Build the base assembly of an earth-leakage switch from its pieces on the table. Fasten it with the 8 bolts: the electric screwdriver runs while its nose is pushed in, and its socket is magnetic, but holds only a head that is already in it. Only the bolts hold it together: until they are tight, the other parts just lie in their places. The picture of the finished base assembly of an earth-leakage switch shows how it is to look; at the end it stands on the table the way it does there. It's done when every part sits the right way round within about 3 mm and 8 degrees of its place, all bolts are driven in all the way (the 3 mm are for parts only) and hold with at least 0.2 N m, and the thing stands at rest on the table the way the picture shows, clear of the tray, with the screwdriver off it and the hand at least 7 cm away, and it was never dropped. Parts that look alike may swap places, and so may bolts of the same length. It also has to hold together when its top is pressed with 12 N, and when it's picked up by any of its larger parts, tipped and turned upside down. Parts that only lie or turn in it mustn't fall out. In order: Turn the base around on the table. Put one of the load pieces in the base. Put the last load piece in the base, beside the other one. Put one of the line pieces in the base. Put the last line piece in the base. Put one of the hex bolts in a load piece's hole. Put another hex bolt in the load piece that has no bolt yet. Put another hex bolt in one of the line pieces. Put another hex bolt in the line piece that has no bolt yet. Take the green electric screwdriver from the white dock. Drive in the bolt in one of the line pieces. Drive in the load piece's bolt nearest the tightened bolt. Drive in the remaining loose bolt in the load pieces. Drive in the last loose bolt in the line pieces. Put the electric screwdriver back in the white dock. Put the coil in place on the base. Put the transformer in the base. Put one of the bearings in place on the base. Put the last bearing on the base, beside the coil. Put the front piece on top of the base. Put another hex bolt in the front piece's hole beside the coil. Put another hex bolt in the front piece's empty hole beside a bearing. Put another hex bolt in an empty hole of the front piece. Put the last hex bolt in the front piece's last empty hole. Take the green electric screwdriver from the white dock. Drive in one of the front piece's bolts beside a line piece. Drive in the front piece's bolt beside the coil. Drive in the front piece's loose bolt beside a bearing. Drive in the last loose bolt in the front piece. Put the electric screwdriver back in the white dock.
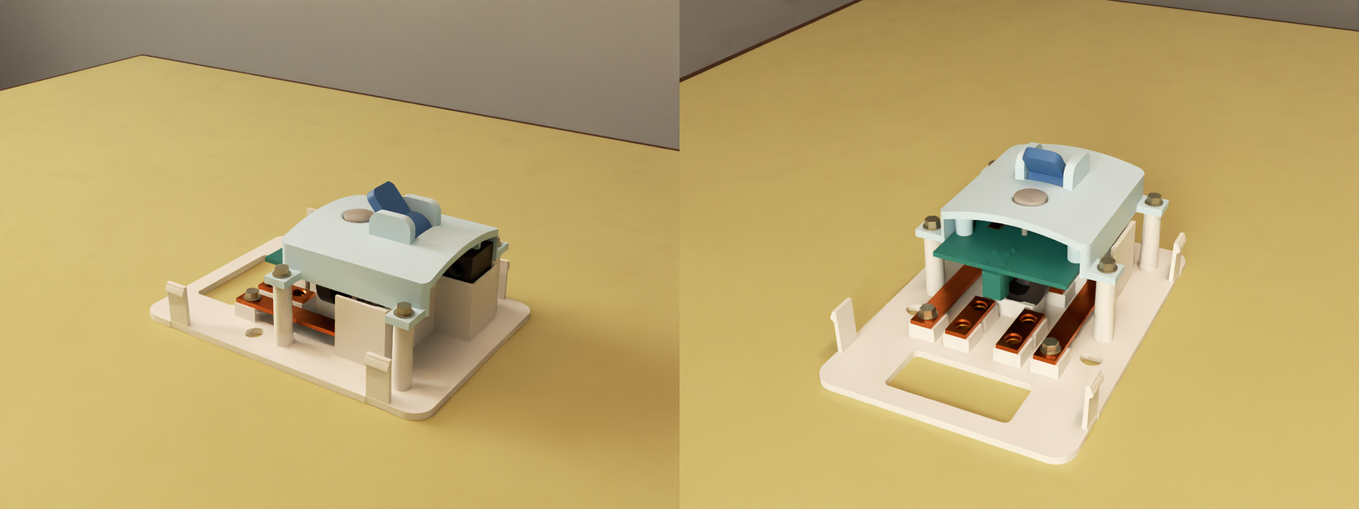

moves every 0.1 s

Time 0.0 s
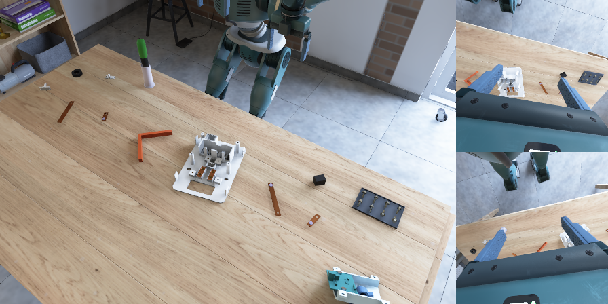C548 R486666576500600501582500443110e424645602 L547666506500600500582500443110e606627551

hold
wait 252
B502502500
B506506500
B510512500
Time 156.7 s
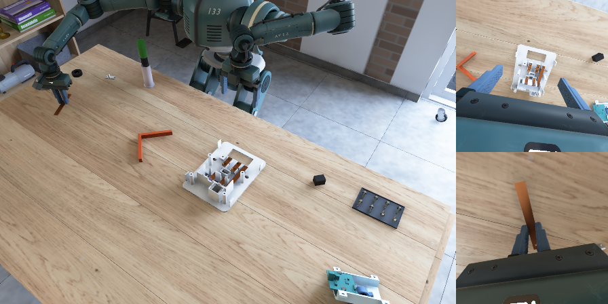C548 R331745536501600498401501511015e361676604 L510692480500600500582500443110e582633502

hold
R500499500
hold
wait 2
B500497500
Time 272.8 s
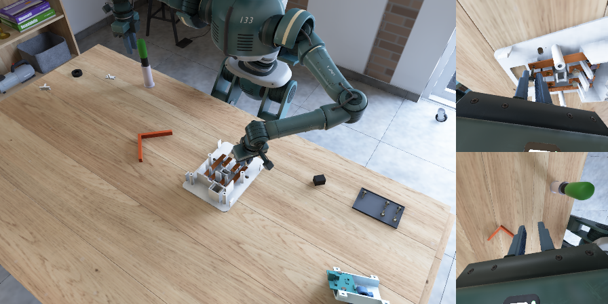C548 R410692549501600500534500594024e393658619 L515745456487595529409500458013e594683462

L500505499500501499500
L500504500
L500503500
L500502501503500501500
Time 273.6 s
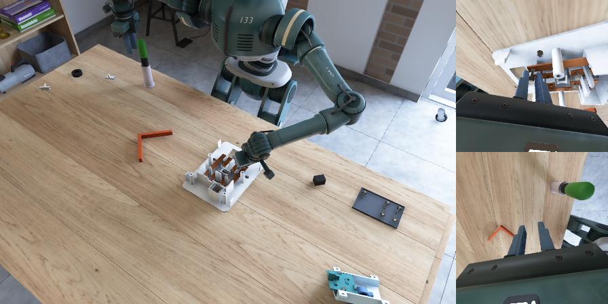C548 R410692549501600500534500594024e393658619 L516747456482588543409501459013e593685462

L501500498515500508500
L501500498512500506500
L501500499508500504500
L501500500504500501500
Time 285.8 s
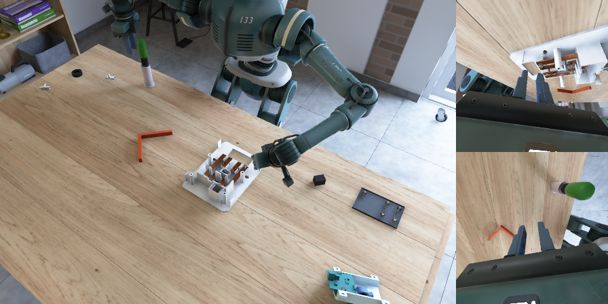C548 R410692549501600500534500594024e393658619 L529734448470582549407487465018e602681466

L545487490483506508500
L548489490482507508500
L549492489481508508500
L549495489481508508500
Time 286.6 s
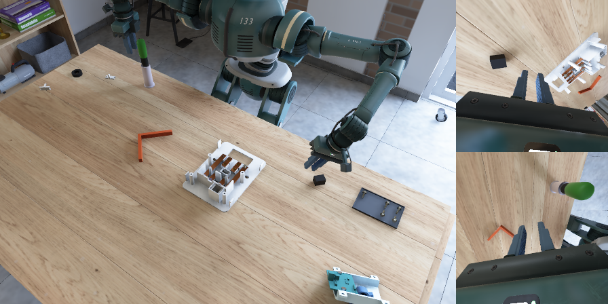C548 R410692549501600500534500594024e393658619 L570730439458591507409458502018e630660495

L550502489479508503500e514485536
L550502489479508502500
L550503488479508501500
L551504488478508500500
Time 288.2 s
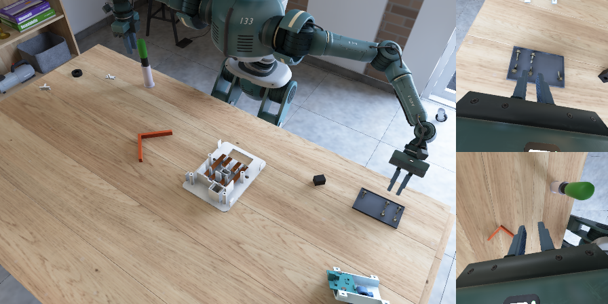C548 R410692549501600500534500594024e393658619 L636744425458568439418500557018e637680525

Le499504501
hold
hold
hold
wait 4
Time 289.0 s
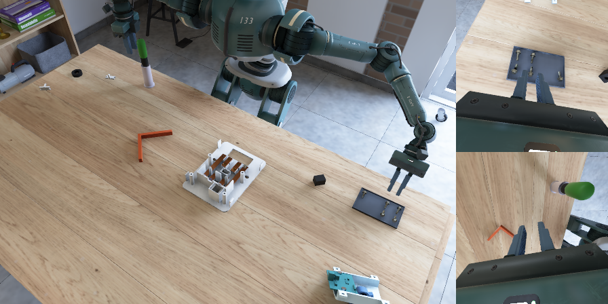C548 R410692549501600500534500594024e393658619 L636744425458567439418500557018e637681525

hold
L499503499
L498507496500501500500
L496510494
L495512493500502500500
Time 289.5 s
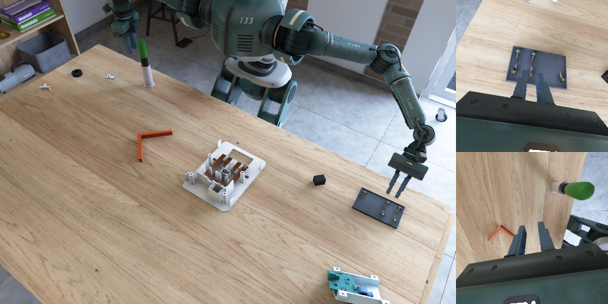C548 R410692549501600500534500594024e393658619 L635747423457567440418500558018e637683523

L496512494
L496511495
L497510495
L497509496
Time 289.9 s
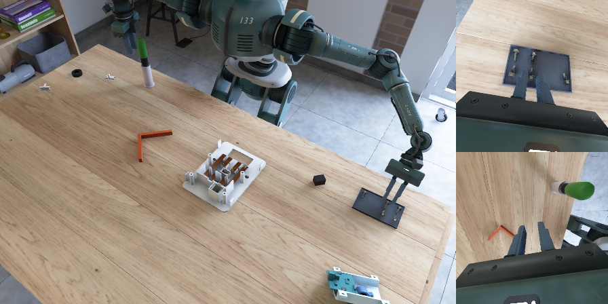C548 R410692549501600500534500594024e393658619 L634751421457567440419500559018e636685519

L498506497
L499503499
hold
L500501500
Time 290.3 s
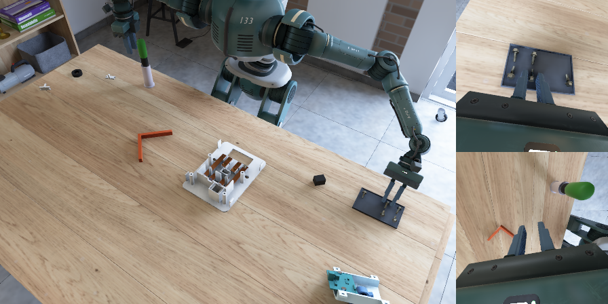C548 R410692549501600500534500594024e393658619 L633753420457567440419500559018e635686518

L500501500500500500482
hold
L500500500
hold
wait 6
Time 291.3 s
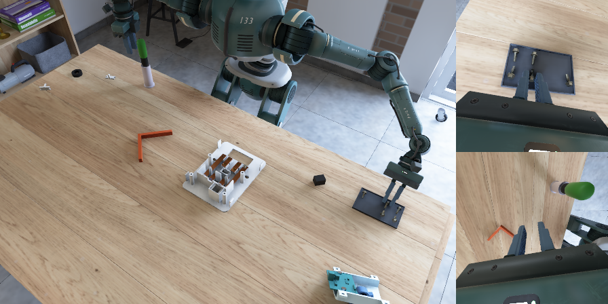C548 R410692549501600500534500594024e393658619 L633753420457567440419500559013e635686518

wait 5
L500498500
L499494500
L498488500501500500500
L496481502502499501500
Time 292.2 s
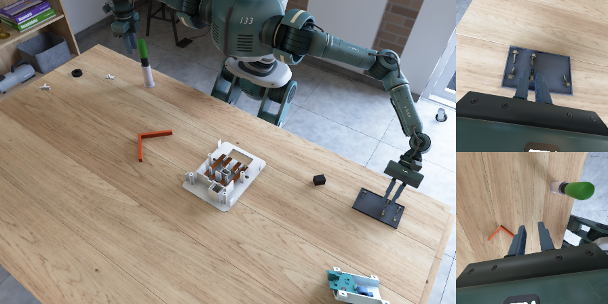C548 R410692549501600500534500594024e393658619 L633751420457568440419500559013e636684519

L489475504504498503500
L481473507507497505500
L471474511511496508500
L463476514514495510500
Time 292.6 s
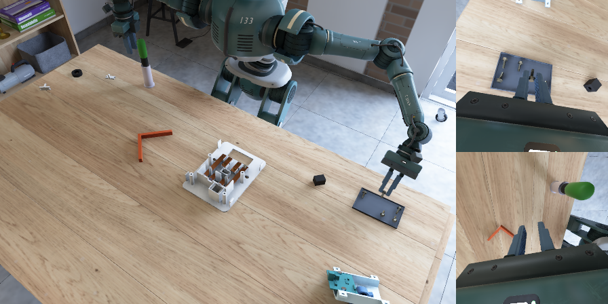C548 R410692549501600500534500594024e393658619 L625740423455570445417488554013e638674522

L456480515517494511500e501476502
Re500501500 L452484516519493512500
L451488517519492512500e499479495
L450491518520492511500
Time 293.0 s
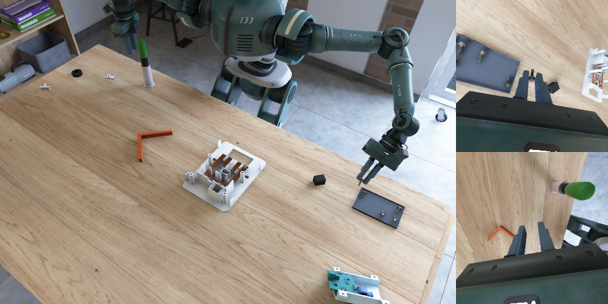C548 R410693549501600500534499594024e393658619 L606733430448575459416462539013e638665522

L449490518521492510500
L450494519522492510500
L450495519522492509500
L450496519522491507500e495493483
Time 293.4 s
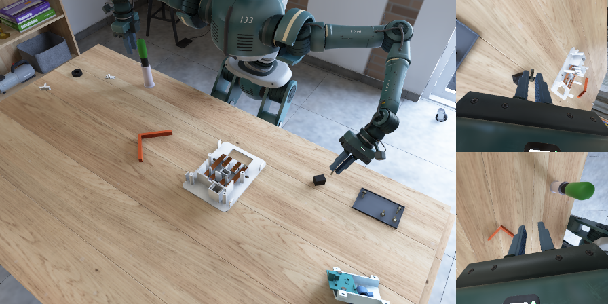C548 R410692549501600500534500594024e393658619 L584730437441577476420442514013e636657516

L450497519522491506500
L450498519522491506500
L450498519523491505500
L450499519523491504500
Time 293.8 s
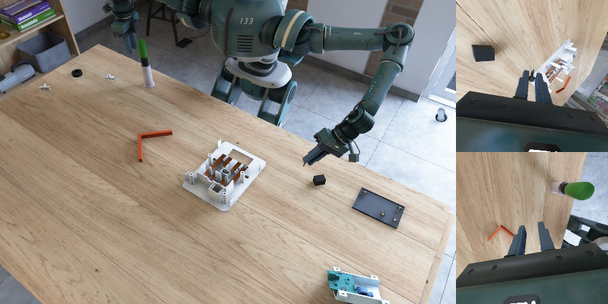C548 R410692549501600500534500594024e393658619 L563729445436577493425436483013e634655507

L450499520523491503500
L450500519523491502500
L450502518523492500500
L450503518524492499500
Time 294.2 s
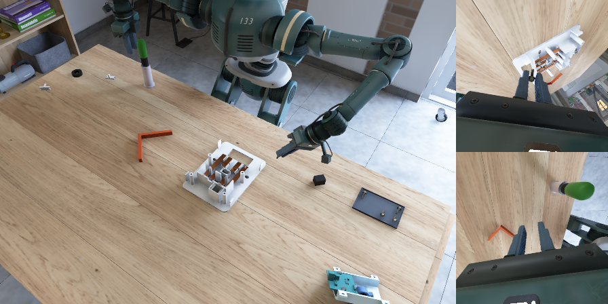C548 R410692549501600500534500594024e393658619 L542729453434574511430445454013e629660494

L451504518524492499500
L451506518523492498500
L451508518523492497500
L452509518522492496500e470529469
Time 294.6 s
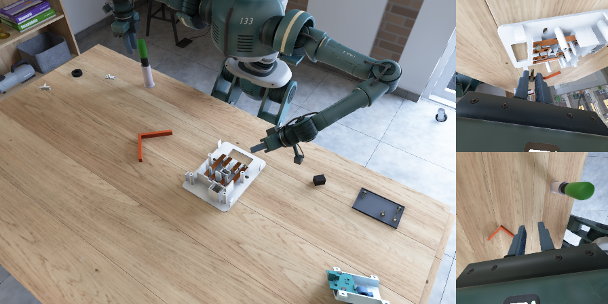C548 R410692549501600500534500594024e393658619 L521731460434570529435467431013e620672480

L454512518521493496500
L458515517519494496500
L466519514517495496500
L474519510513496496500
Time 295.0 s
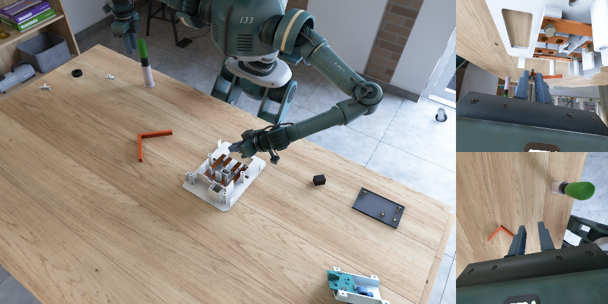C548 R410692549501600500534500594024e393658619 L503738467435563542441493420013e607684469

L483517506508498497500
L491515503504499499500e489507494
L496511501
L499506500
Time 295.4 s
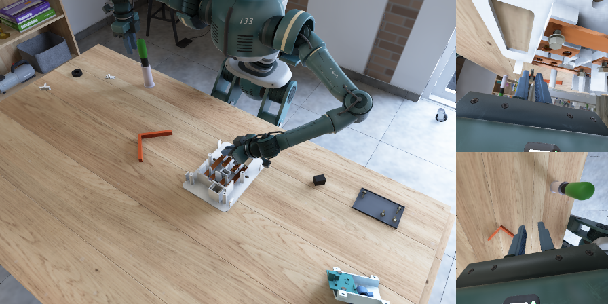C548 R410692549501600500534500594024e393658619 L498744469435561546443501418013e601688467

hold
hold
hold
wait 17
L499501499
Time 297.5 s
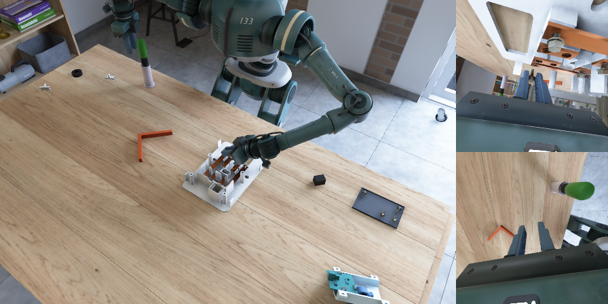C548 R410692549501600500534500594024e393658619 L498745469435561546442501418013e601688467

L499502498
L499504498500499499500
L499504498
L500504498
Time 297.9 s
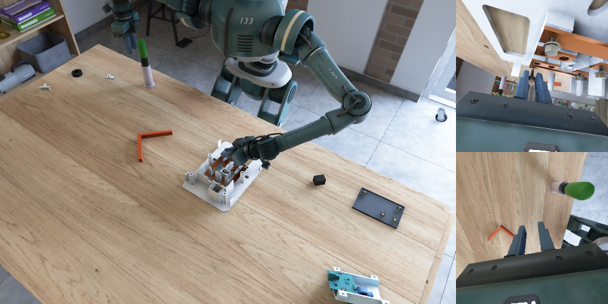C548 R410692549501600500534500594024e393658619 L497746468436562545443501418013e600689466

L501503498
L501502499498500497500
L500501499496500494500
L498500501493500490500
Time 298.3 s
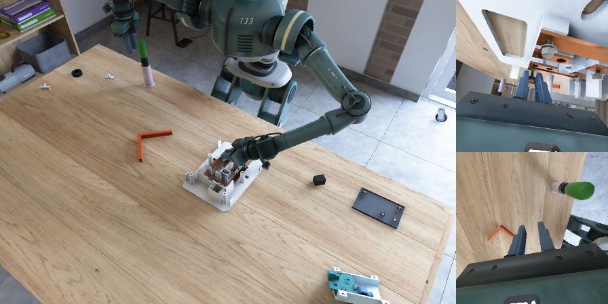C548 R410692549501600500534500594024e393658619 L498747467438566543443501418013e600688466

L498501502491500487500
L498500501490500485500
L498500501490500486500
L498500500492500489500
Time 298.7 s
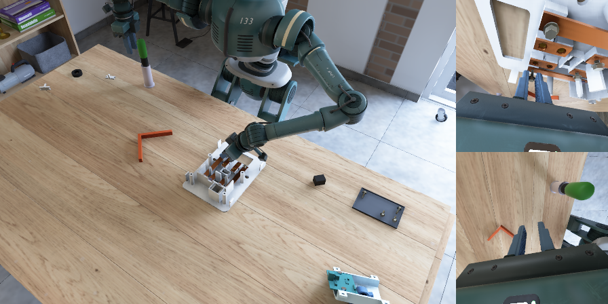C548 R410692549501600500534500594024e393658619 L497747468453582533443501418013e595685462

L499500500494500492500
L499499500
hold
hold
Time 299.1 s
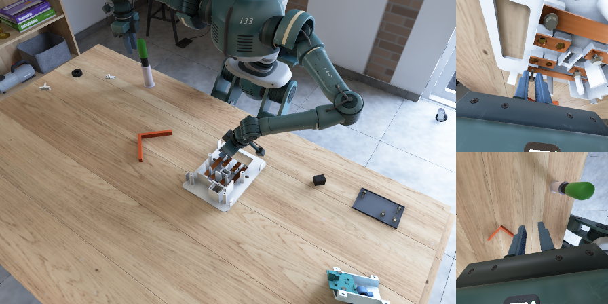C548 R410692549501600500534500594024e393658619 L496747468459587529444501417013e592684461

hold
hold
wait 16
L500500501
L501501502
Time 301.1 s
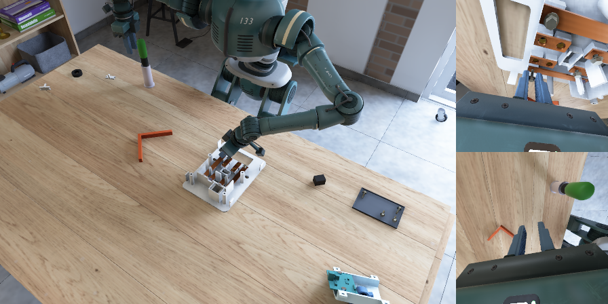C548 R410692549501600500534500594024e393658619 L496747468459587529444501417013e592684461

hold
L500502501500500499500
L500503500
L500503500
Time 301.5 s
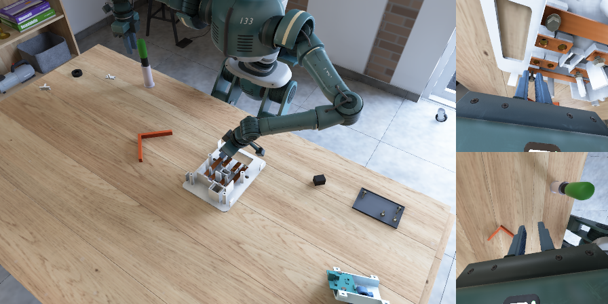C548 R410692549501600500534500594024e393658619 L497748469460587529444501417013e592685461

hold
hold
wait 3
L500500500500500500514
L500500500500500500506
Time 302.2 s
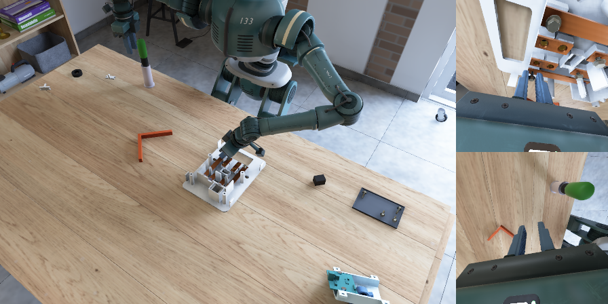C548 R410692549501600500534500594024e393658619 L497748469460587529444501417019e592685461

hold
L500499500
L501497499
L502493498
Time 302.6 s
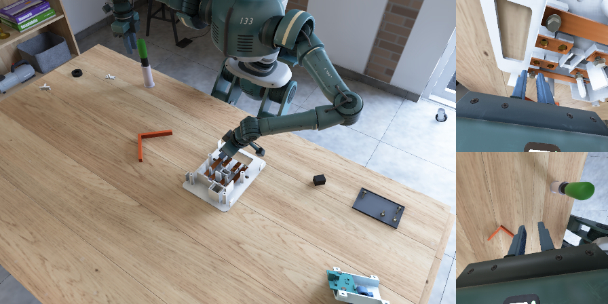C548 R410692549501600500534500594024e393658619 L497747468460587529444501417019e592685461

L504489498
L506484497
L506480495
L505482496
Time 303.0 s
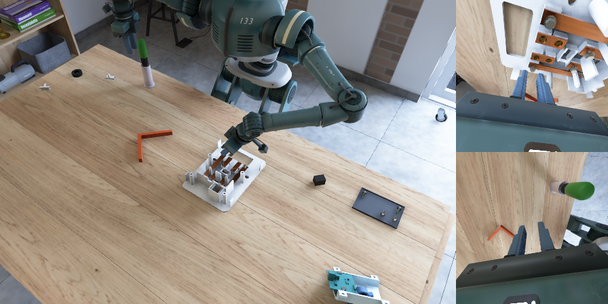C548 R410692549501600500534500594024e393658619 L499741467460587529444501417019e595682461

L504487497
L502493498
hold
hold
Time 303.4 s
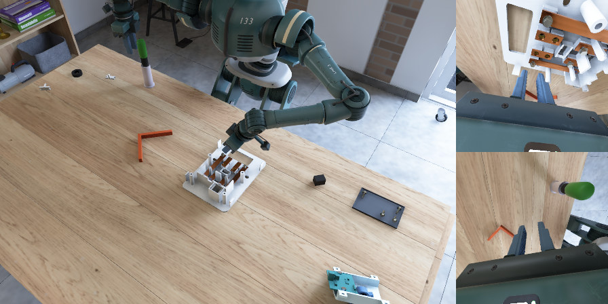C548 R410692549501600500534500594024e393658619 L500737466460587529444501417019e596681462

L500500500
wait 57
L502498500499501500500
L504495499499501499500
L509489498497502498500
L515482497495504496500
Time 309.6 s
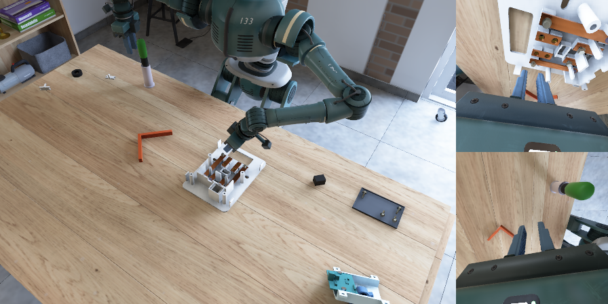C548 R410692549501600500534500594024e393658619 L502735466461588528442500418019e597679462

L522474496493505495500
L527468495492506493500
L530465496491508492500
L531463496491509491500
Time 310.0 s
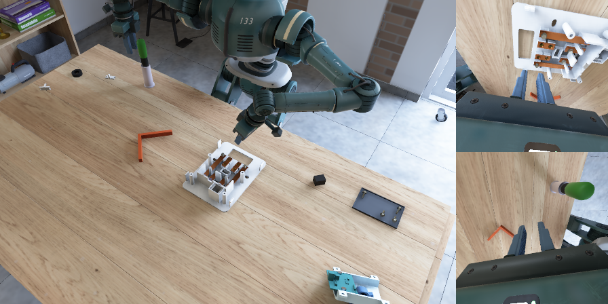C548 R410692549501600500534500594024e393658619 L512723464472594520435496424019e602673464

L532462495491509491500
L532461494491508491500
L532462495491508490500
L531463495492509490500e505486504
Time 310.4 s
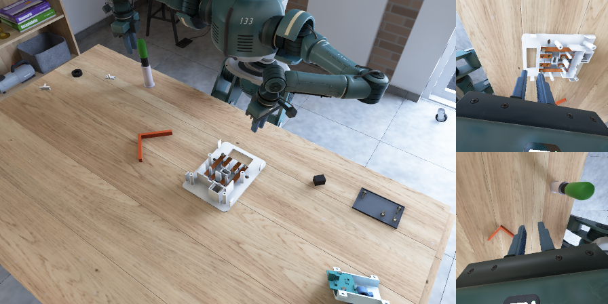C548 R410692549501600500534500594024e393658619 L526706462486599509426496433019e606668467

L528467496493508491500
L523472496494506492500
L517479497496505494500
L511486498498503496500
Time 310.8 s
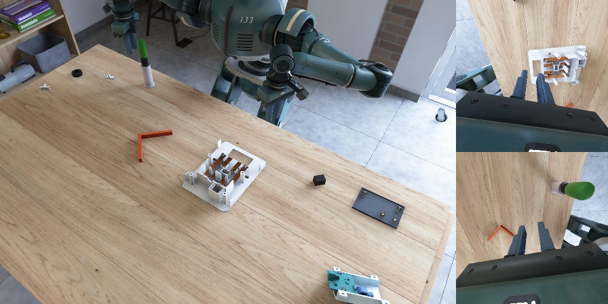C548 R410692549501600500534500594024e393658619 L536694460498600501419499441019e608664468

L506493499
hold
hold
L500500500
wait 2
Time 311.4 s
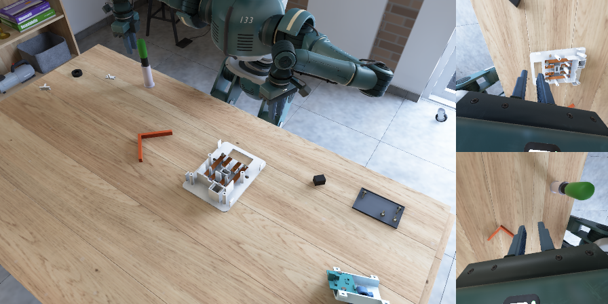C548 R410692549501600500534500594024e393658619 L538692460499600501419500441019e608663468

B500498500
B500494500
B500488500
B500482500
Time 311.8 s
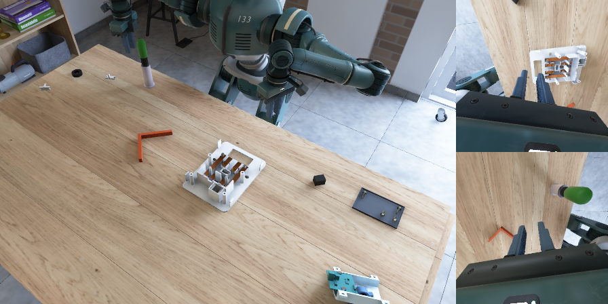C548 R408692550501600500534500594024e391658620 L535692462499600501419500441019e606663470

B500477500
B500473500
B500469500
B500466500
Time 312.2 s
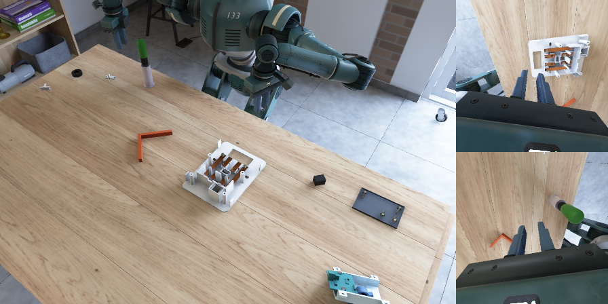C548 R398692557501600500534500594024e382658626 L525692469499600501419500441019e597663476

B500464500
B500463500
B500463500
B500464500
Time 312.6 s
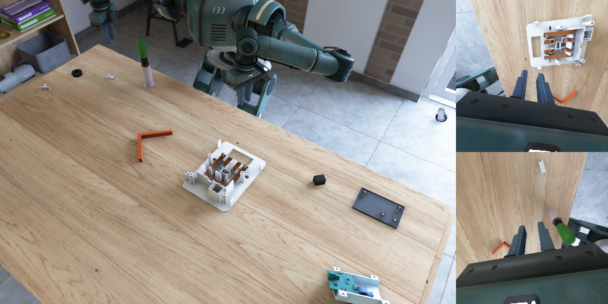C548 R385692566501600500534500594024e369658635 L512692478499600501419500441019e584663485

B500466500
B500468500
L500500500500501500500 B500472500
B500476500
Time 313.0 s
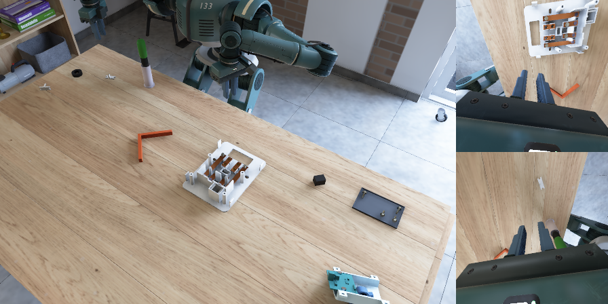C548 R374692574501600500534500594024e358658643 L501692485500600500419500442019e573663492

B500481500
B500486500
B500491500
hold
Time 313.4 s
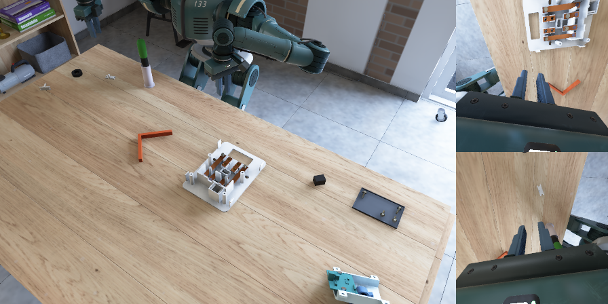C548 R369692577501600500534500594024e352658647 L497692488500600500419500442019e567663496

hold
hold
hold
hold
hold
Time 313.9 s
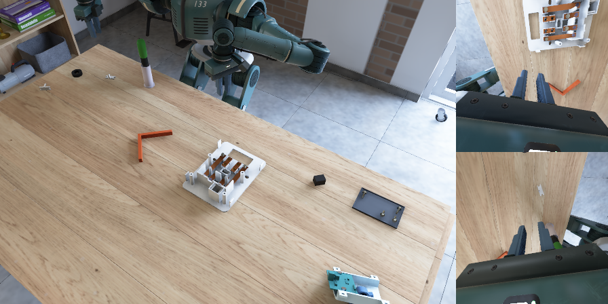C548 R370692576501600500534500594024e352658647 L497692488499600501419500442019e567663496

hold
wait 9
L498500502500500500529
L496499505500501500500
L491497510501502500500
